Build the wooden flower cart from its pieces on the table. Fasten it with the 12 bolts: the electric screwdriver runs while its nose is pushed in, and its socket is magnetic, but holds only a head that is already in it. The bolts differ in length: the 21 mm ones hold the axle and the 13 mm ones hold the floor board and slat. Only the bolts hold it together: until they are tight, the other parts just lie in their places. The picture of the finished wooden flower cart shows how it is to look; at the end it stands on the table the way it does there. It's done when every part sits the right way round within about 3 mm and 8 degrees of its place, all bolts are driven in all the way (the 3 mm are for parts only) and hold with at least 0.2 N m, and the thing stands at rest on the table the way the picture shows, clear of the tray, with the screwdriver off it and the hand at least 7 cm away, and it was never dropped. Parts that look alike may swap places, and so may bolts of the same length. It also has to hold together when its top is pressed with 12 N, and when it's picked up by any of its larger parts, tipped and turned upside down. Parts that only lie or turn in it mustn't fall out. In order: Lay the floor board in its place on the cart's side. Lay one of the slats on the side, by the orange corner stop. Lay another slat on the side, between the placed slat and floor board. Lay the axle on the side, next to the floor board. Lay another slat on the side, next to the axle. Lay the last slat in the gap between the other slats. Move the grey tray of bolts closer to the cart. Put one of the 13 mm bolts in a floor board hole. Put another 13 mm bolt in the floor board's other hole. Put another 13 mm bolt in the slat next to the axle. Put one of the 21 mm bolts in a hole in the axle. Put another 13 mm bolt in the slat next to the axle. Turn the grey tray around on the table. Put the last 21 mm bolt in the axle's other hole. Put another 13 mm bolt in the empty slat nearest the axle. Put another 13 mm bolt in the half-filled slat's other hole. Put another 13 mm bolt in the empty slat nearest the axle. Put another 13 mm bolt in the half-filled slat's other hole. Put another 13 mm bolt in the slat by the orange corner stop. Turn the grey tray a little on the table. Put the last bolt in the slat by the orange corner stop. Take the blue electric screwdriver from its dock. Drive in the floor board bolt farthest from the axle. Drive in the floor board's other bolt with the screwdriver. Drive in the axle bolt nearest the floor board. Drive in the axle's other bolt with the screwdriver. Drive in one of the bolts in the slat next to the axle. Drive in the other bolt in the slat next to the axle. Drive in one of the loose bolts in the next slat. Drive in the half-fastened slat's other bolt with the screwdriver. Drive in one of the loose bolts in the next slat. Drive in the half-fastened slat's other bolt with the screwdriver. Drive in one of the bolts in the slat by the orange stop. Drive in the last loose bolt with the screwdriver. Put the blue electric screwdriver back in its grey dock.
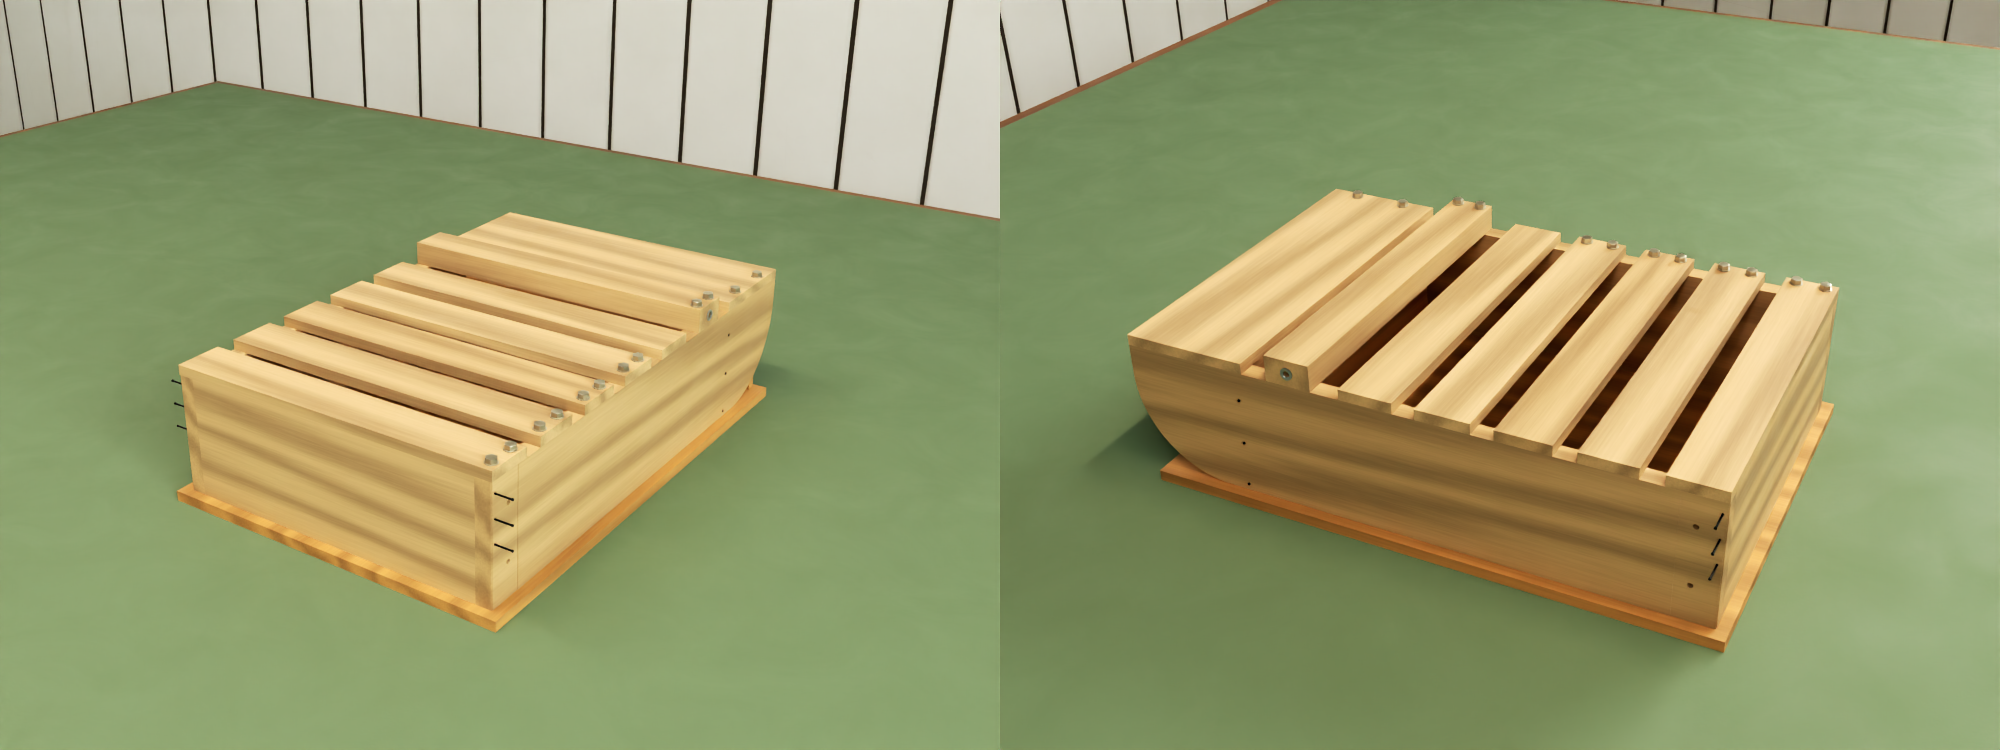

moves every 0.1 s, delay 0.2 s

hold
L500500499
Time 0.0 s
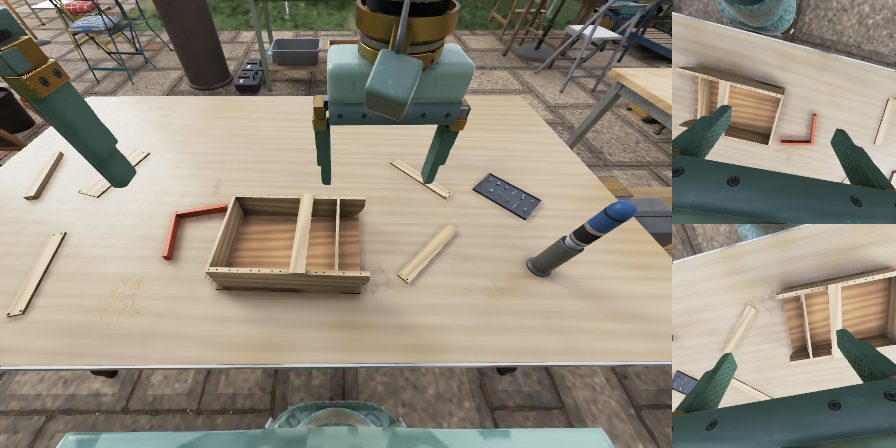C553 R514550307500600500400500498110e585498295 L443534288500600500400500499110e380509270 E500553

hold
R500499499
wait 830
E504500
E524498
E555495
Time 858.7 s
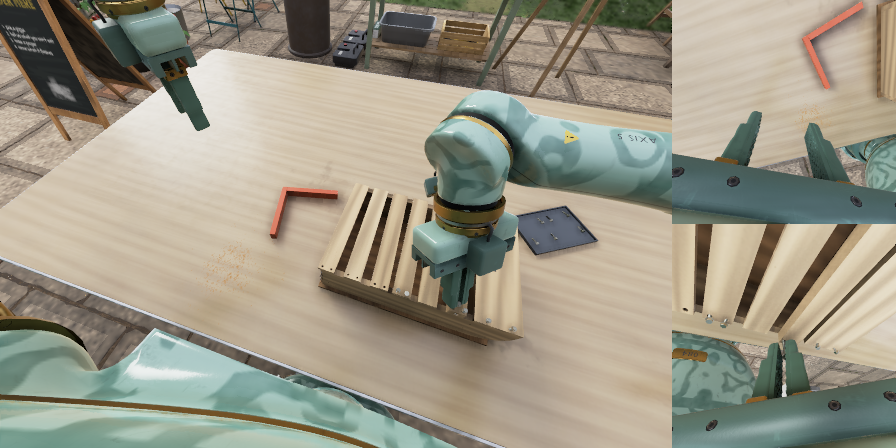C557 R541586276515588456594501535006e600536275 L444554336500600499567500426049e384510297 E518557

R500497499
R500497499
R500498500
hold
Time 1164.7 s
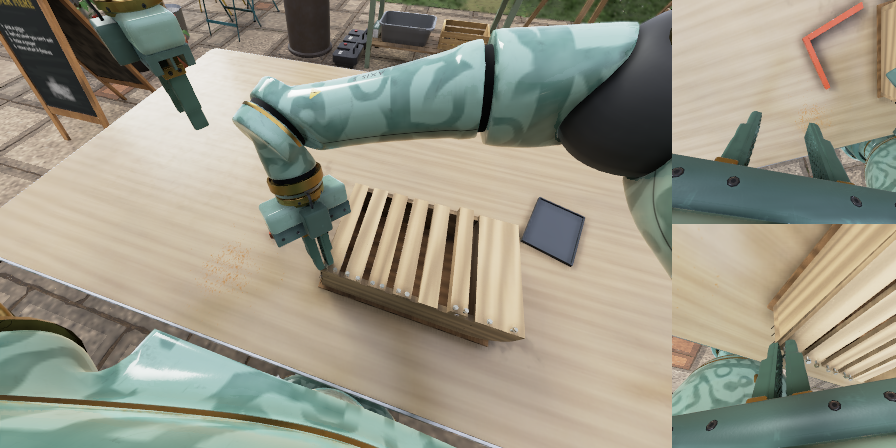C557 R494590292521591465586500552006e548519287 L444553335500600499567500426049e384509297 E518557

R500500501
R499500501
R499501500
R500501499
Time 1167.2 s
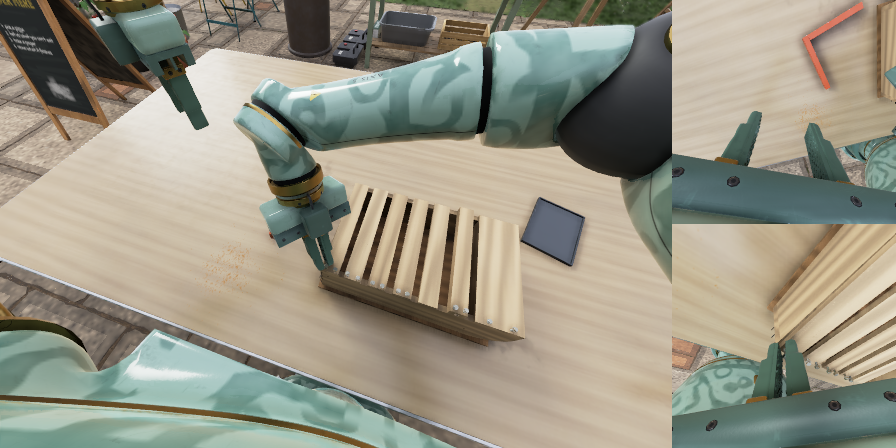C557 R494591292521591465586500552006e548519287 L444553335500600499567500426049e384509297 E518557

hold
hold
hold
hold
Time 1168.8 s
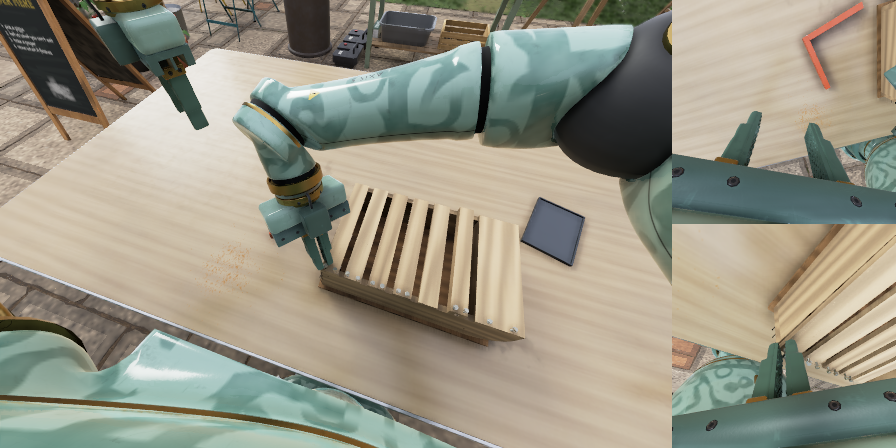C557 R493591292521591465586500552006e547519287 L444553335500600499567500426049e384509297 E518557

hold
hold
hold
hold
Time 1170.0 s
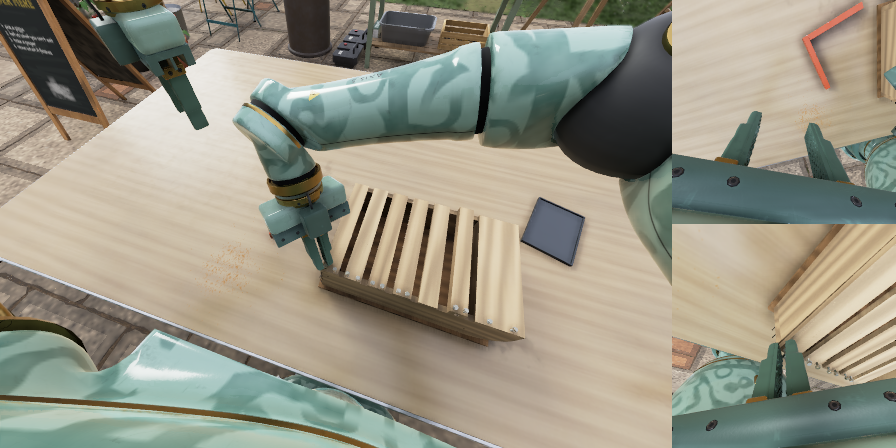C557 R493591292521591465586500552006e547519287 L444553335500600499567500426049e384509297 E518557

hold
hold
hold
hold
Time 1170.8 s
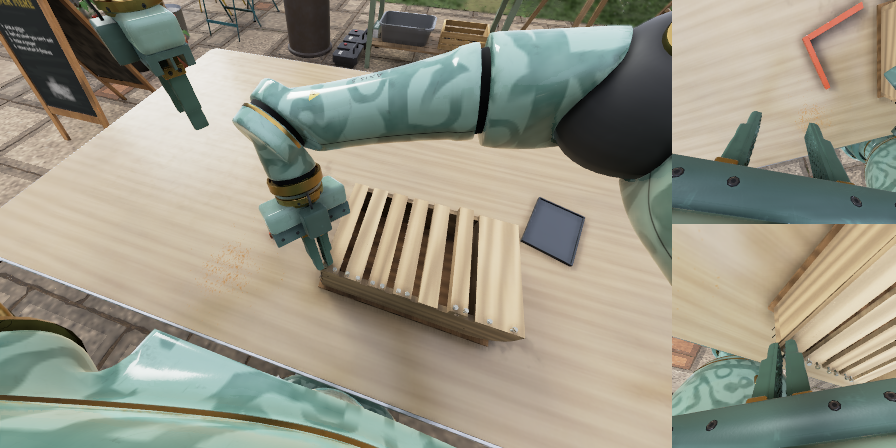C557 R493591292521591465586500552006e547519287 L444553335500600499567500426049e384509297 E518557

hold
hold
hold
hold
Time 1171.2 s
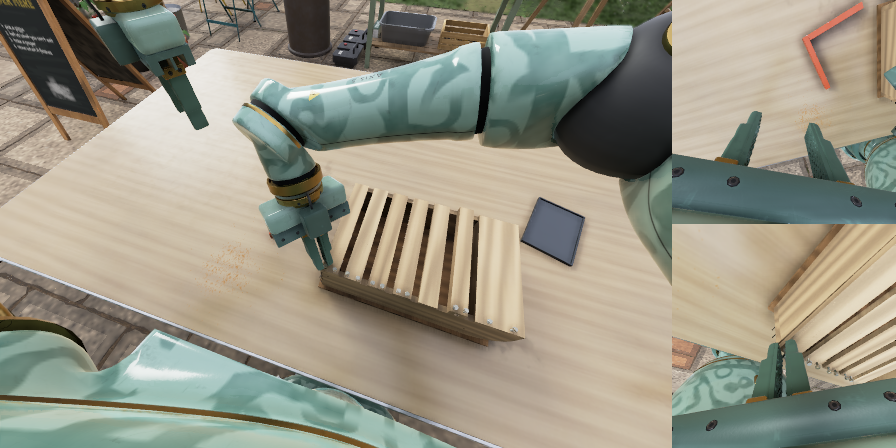C557 R493591292521591465586500552006e547519287 L444553335500600499567500426049e384509297 E518557

hold
hold
hold
R499499500
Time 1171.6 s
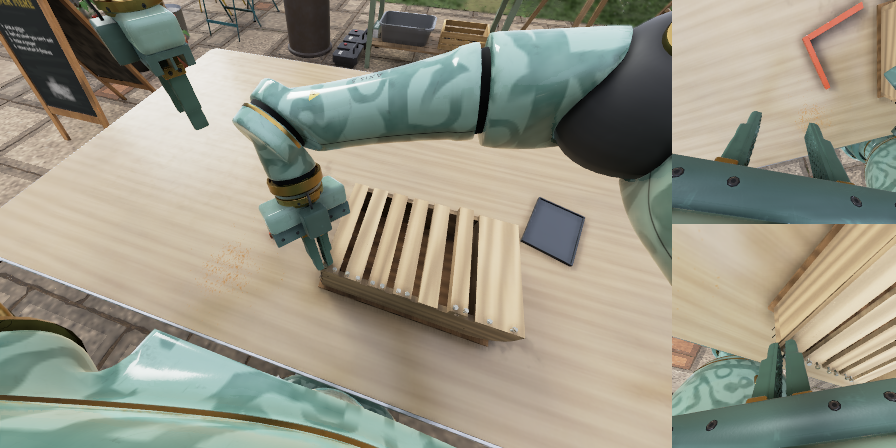C557 R493591292521591465586500552006e547519287 L444553335500600499567500426049e384509297 E518557

hold
R499499500
hold
R499500499
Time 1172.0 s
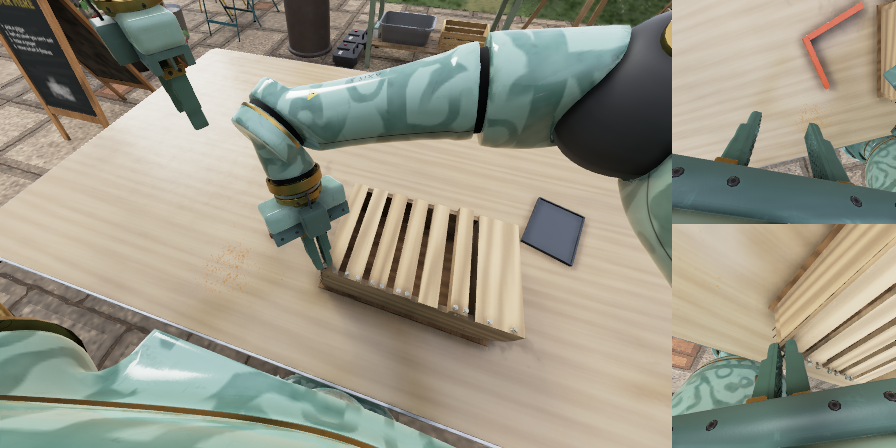C557 R493590292521591465586500552006e547519287 L444553335500600499567500426049e384509297 E518557

hold
hold
hold
hold
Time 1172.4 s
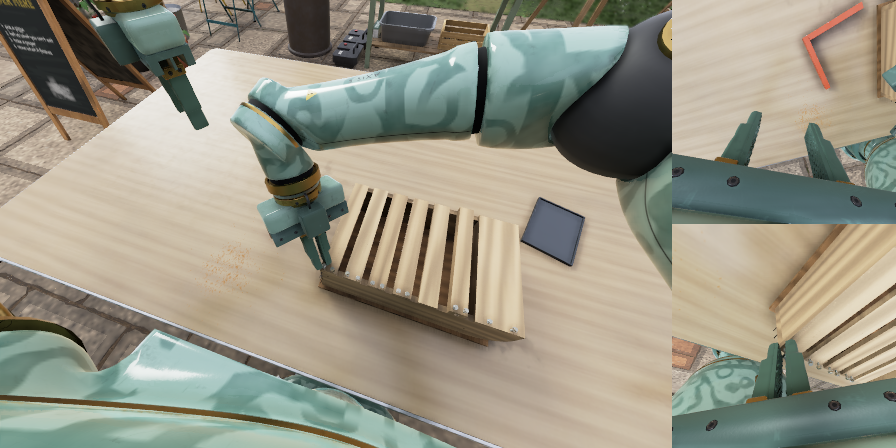C557 R493591292521591465586500552006e547519287 L444553335500600499567500426049e384509297 E518557

hold
hold
hold
hold
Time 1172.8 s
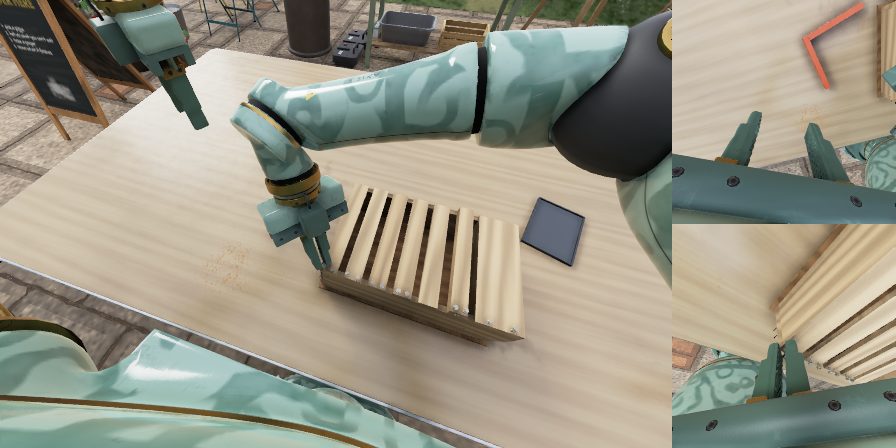C557 R493591292521591465586500552006e547519287 L444553335500600499567500426049e384509297 E518557

hold
hold
hold
hold
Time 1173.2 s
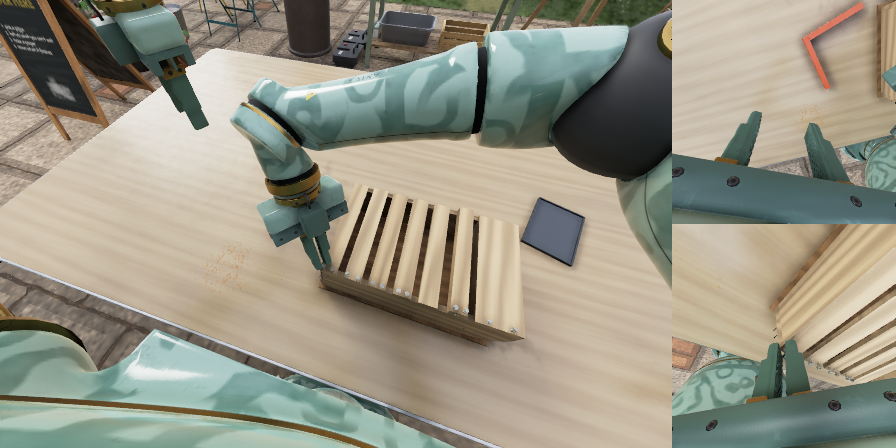C557 R493591292521591465586500552006e547519287 L444553335500600499567500426049e384509297 E518557

hold
hold
hold
hold
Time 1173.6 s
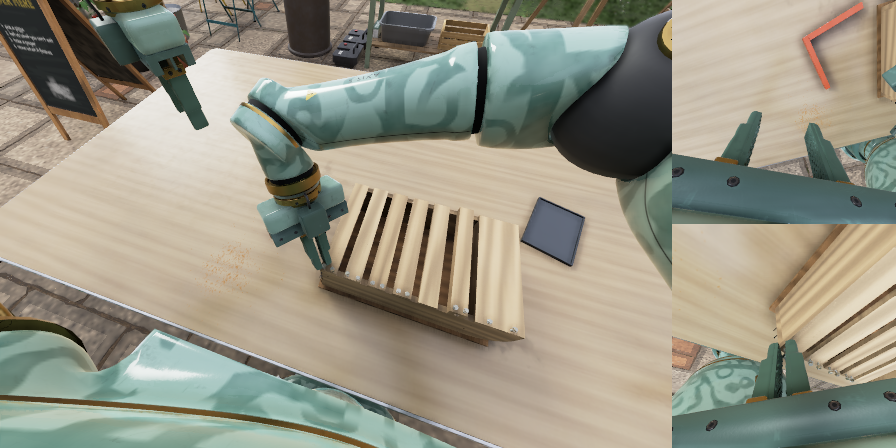C557 R493591292521591465586500552006e547519287 L444553335500600499567500426049e384509297 E518557

hold
hold
hold
hold
hold
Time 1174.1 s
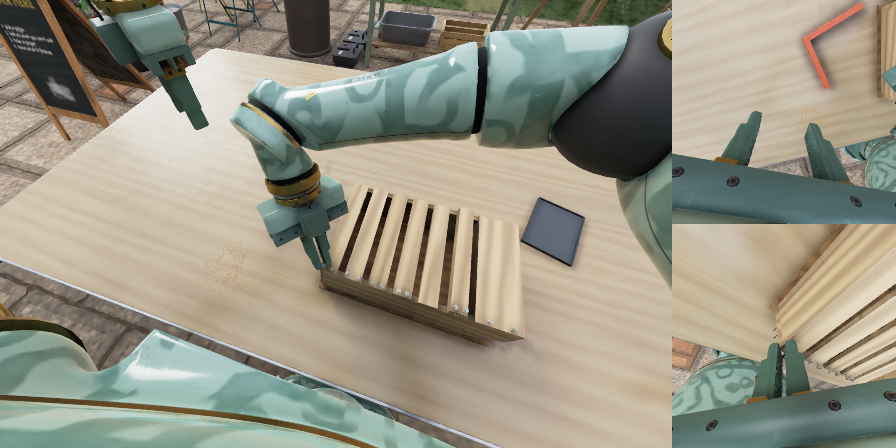C557 R493591292521591465586500552006e547519287 L444553335500600499567500426049e384509297 E518557

hold
hold
hold
hold
hold
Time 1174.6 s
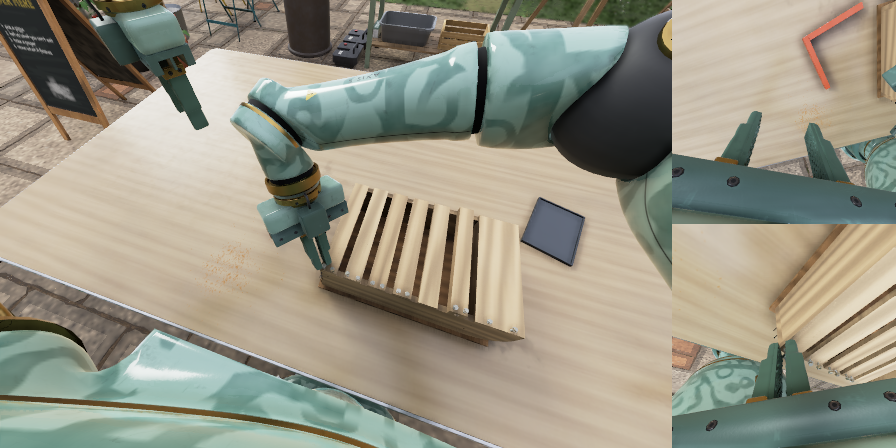C557 R493591292521591465586500552006e547519287 L444553335500600499567500426049e384509297 E518557

hold
hold
hold
R500499499500500500505
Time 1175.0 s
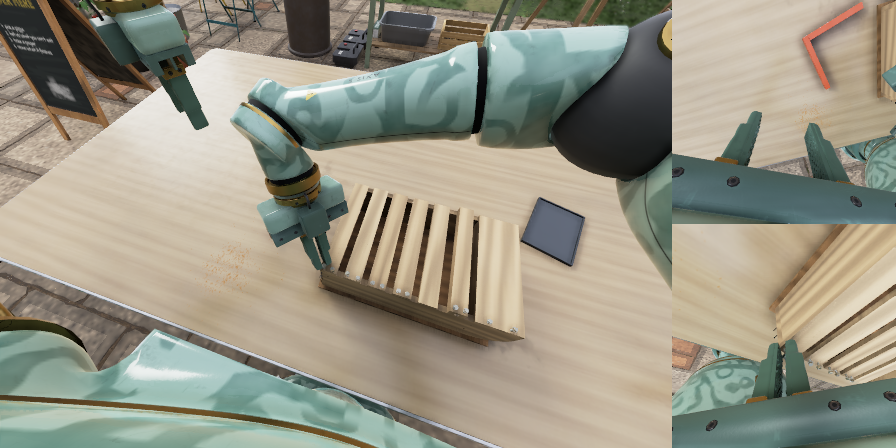C557 R493591292521591465586500552006e547519287 L444553335500600499567500426049e384509297 E518557

hold
hold
hold
hold
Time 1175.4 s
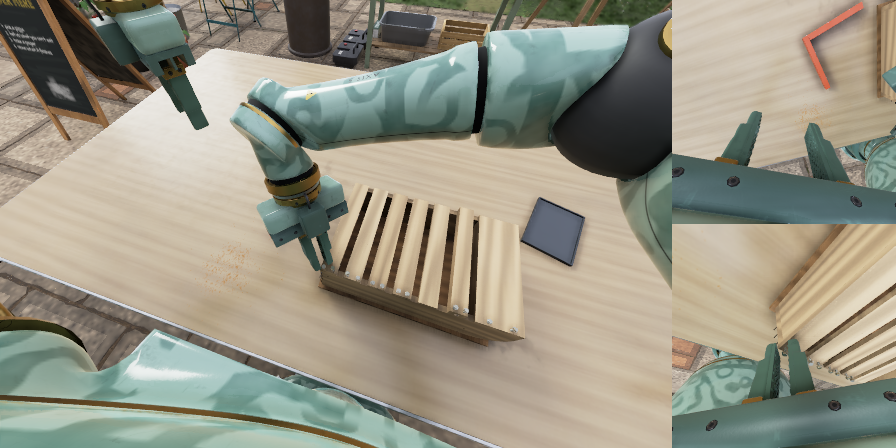C557 R493590292521591465586500552011e547519287 L444553335500600499567500426049e384509297 E518557

R500498500
R500496500
R500492500
R500490499
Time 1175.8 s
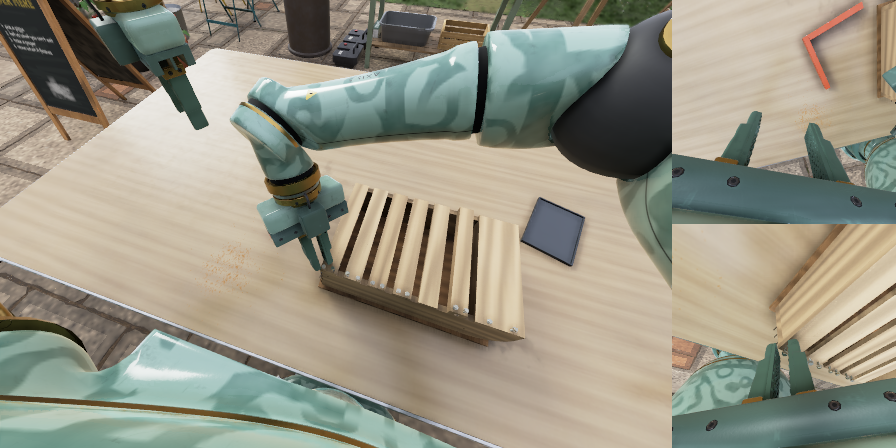C557 R493590292521591465586500552011e547519287 L444553335500600499567500426049e384509297 E518557

R500491499
R500492500
R500490500
R500487500
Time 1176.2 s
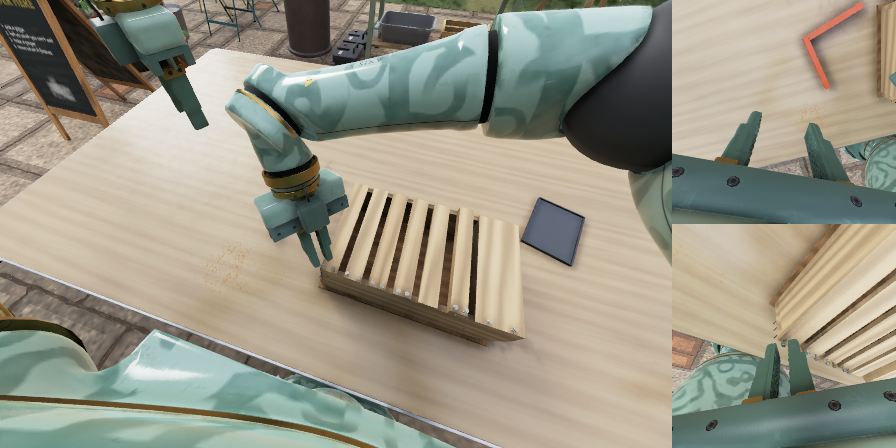C557 R493586292521591465586500552011e547516287 L444553335500600499567500426049e384509297 E518557

R500486500
R501486500
R501489499
R500493499
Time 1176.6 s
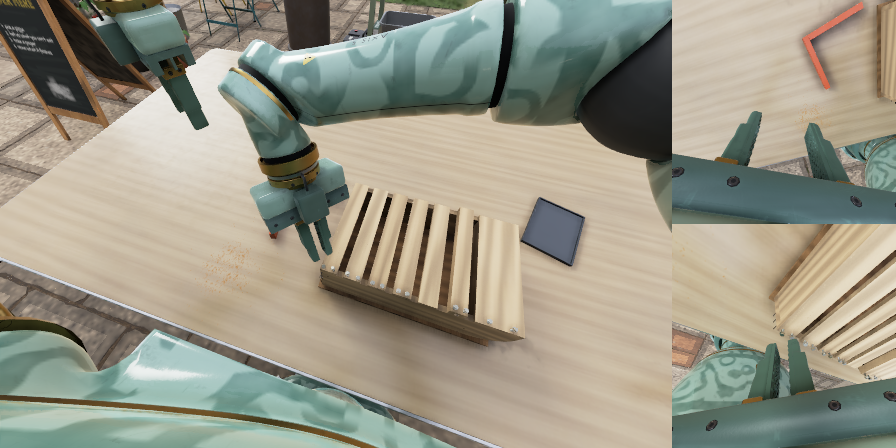C557 R493581292521591465586500552011e547513286 L444553335500600499567500426049e384509297 E518557

hold
hold
R500499499
hold
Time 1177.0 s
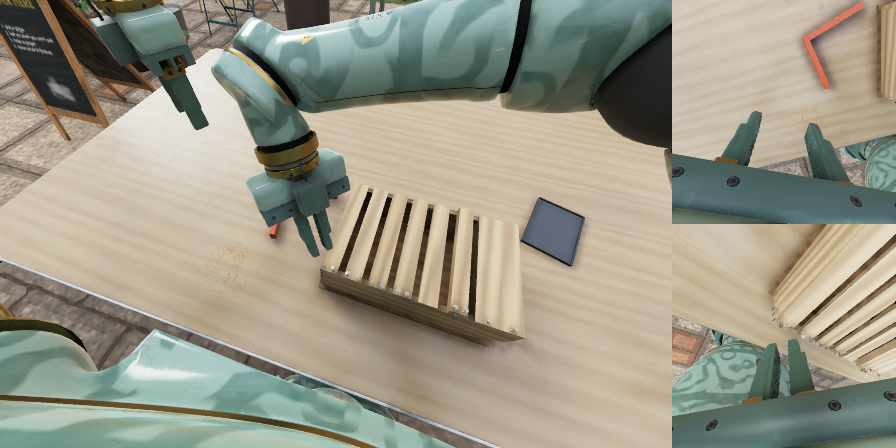C557 R493579292521591465586500552011e547512286 L444553335500600499567500426049e384509297 E518557

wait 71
E490500
E466500
E432500
E401500
E382500
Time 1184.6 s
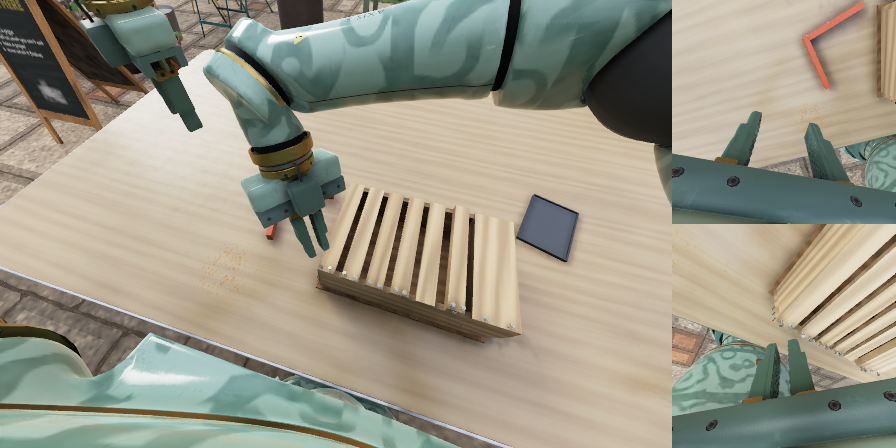C557 R492579292521591466585500553011e546512287 L442553334500600499568500427049e382509295 E514557

E382500
E399500
E432500
hold
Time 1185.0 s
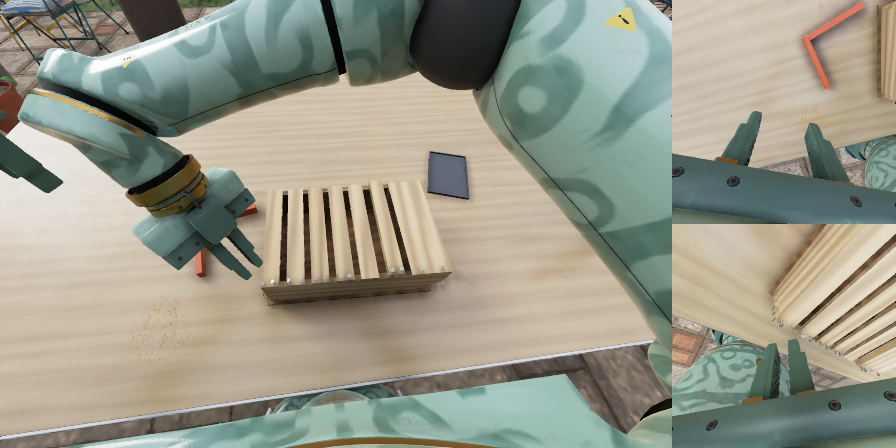C558 R470581287533591477557500582011e522514304 L408556306500600499592500460049e368512247 E486557

hold
hold
hold
hold
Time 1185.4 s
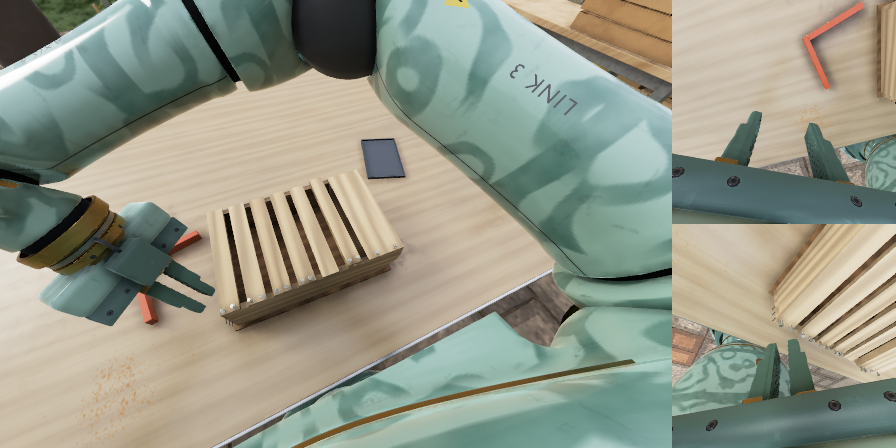C557 R458580273539591488529500596011e503513304 L393554273500600500599500489049e373511204 E476557

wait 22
R501498500
R501495500
R502491501501502500500
R505486505502504500500
R510483511504509500500
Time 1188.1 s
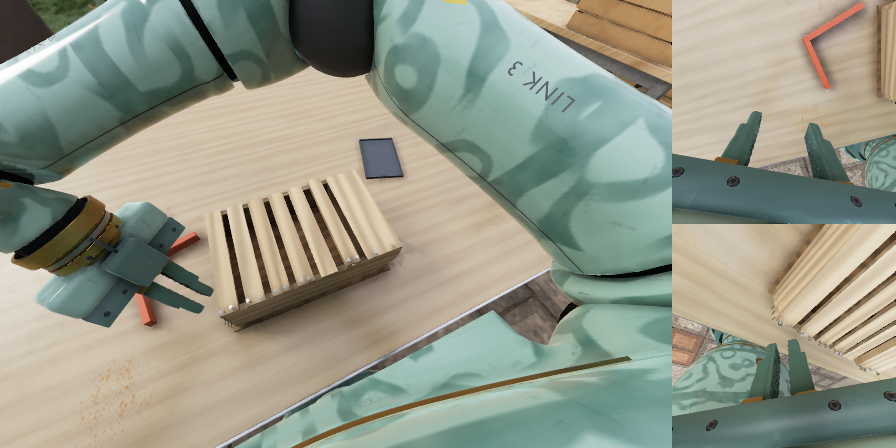C557 R458578273539591488529500596011e503511304 L393554272500600500600500490049e374511203 E476557

R518484518507515500500
R525485525510521499500
R529486532512526499500
R532488536513529500500
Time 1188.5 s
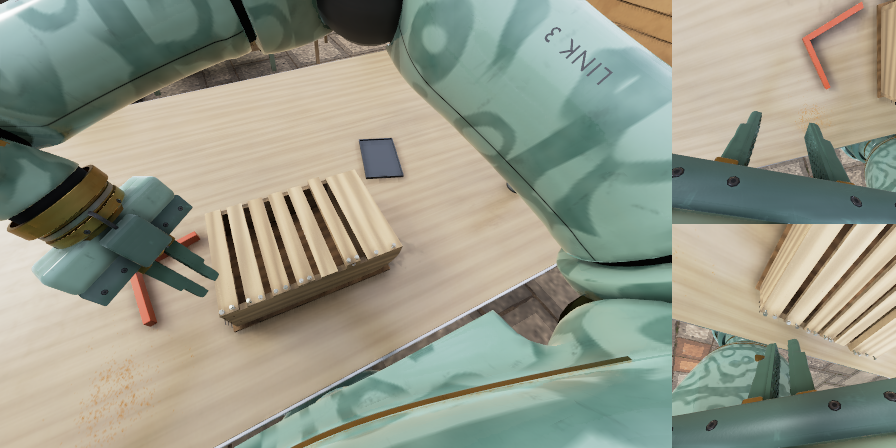C557 R464572279536593489545493589011e512506310 L393555272500600500600500490049e374511203 E476557

R535489536514530500500
R537490535514530499500
R538490533513530500500
R539490531512530501500
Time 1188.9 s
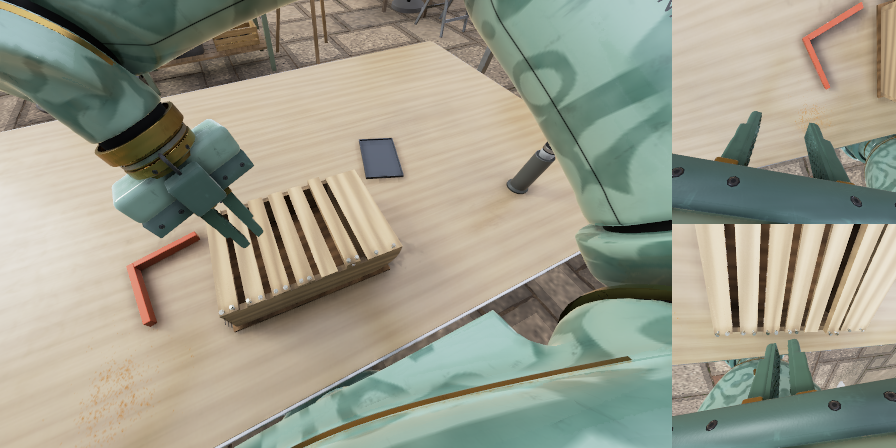C557 R477567294532594493578478559011e530500318 L393554272500600500600500490049e374511203 E476557

R539491530512531501500
R538491528512531501500
R537490527512531501500
R538491527511531501500
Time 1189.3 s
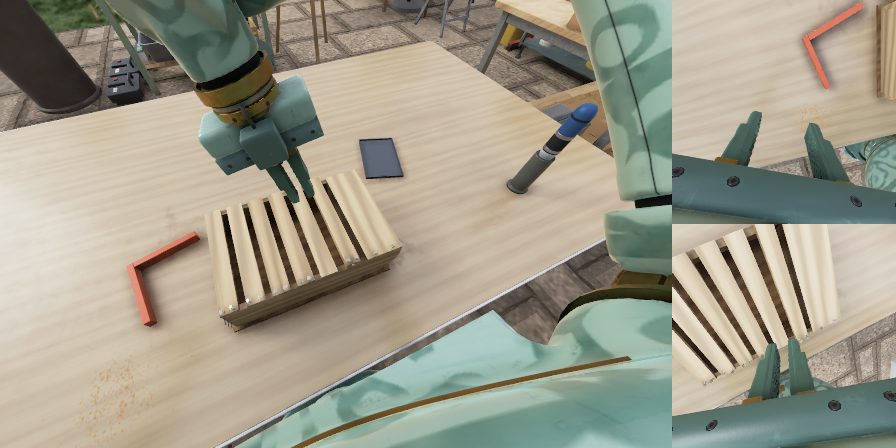C557 R494563308527596496595474515011e551497322 L393554272500600500600500490049e374511203 E476557

R540493527511531502500
R541494526510531502506
R541494524510532502500
R541494523510532503520
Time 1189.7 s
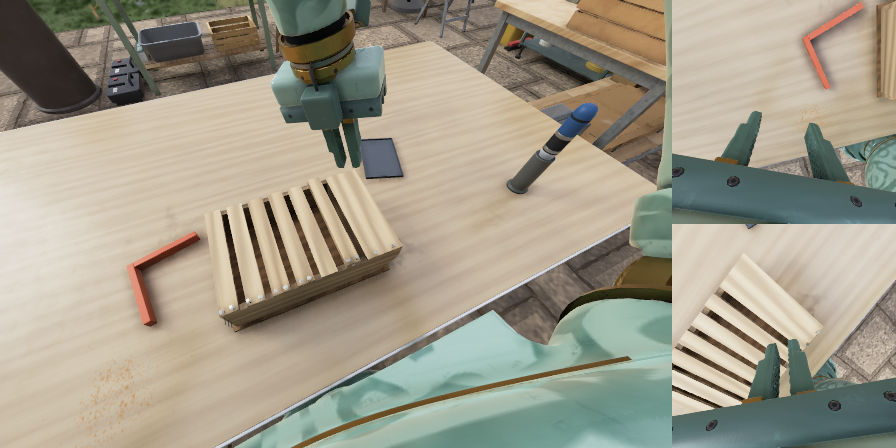C557 R510560319522597500592479467011e572496321 L393554272500600500600499490049e374511203 E476557

R542495522509531503500
R542496522509531504517
R542496521509532504500
R542496518508532504500
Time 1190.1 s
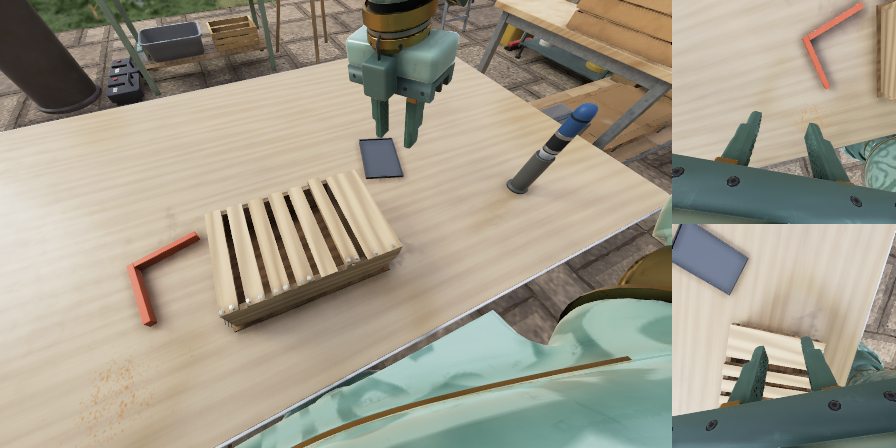C557 R527557329518598504567491426051e592500316 L393554272500600500600500490049e374511203 E476557

R542496516507532504500e537522483
R543496515507532504500
R544496515507532505500e533528482
R544496514507532505505
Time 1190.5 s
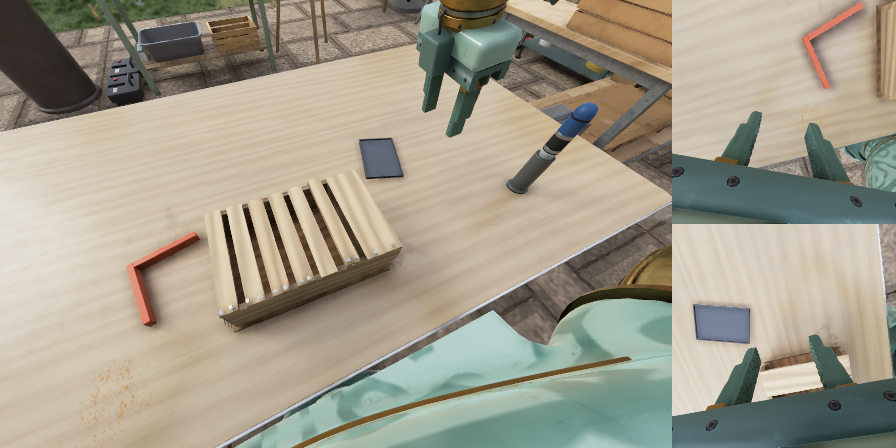C557 R543557337513599508526504403055e606510308 L391556272500600500599499490049e372512203 E476557

R545497515506532506500
R545498517505532506496
R545498517505533506500
R546498515504533506500
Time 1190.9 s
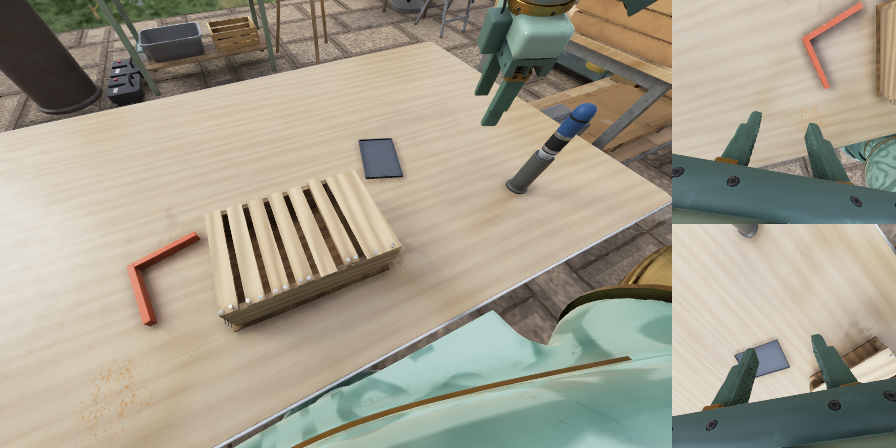C557 R564555344507599512478513403060e620521300 L393555272500600500600500490049e373511203 E476557

R546498513504532507500
R547499512504532507500
R548500511504532507500
R548501510503532508500e509515483
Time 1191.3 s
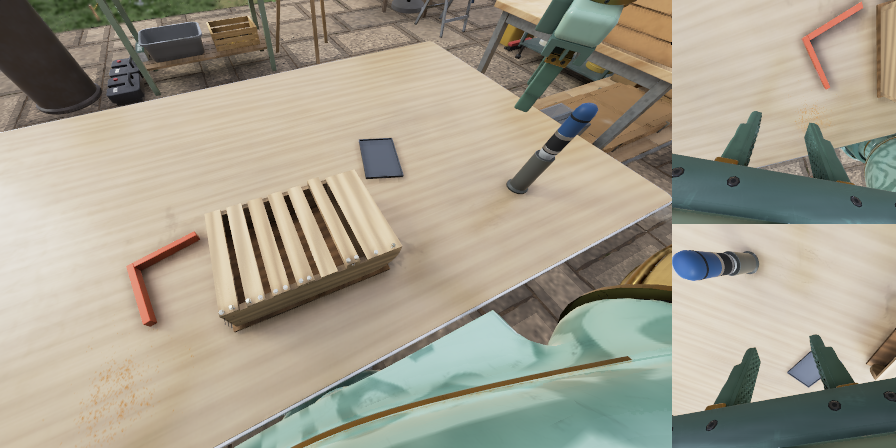C557 R583554350503599515435513425056e626531292 L393554272500600500600500490049e374511203 E476557

R548502509502531508500
R543503506502527507500
R534506504502522505500e505507488
R523506502501516503500 Le500504501
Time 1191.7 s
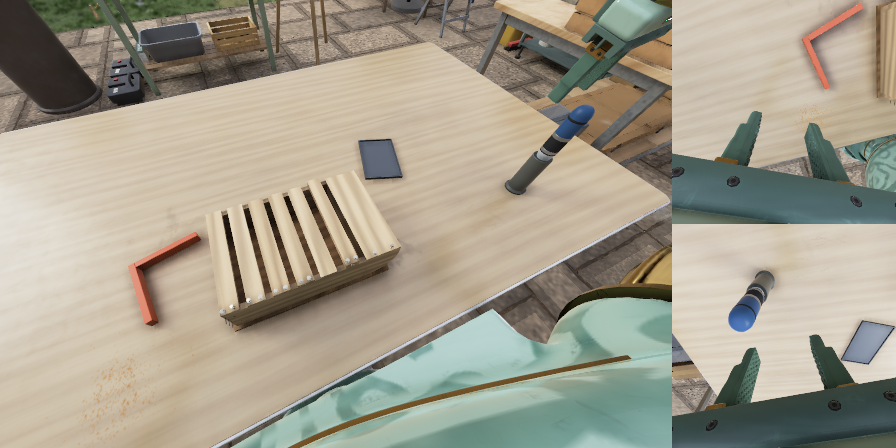C557 R603556354498598519407505463056e629538286 L393556272500600500600500490049e374511203 E476557

R514505499500510502500e503502493
R507505500500505501500 Le500504500
Re502496496
Le499504501
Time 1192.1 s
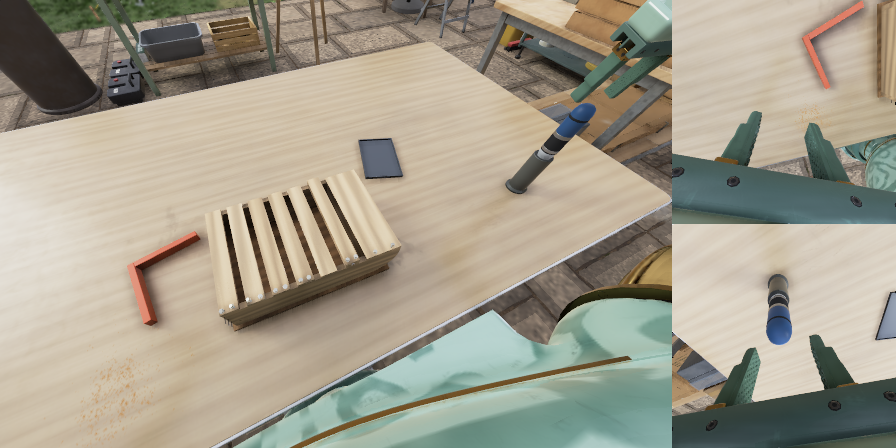C557 R611557356497598520402500483056e630540284 L392555273500600500600500490049e374510203 E476557

hold
hold
hold
hold
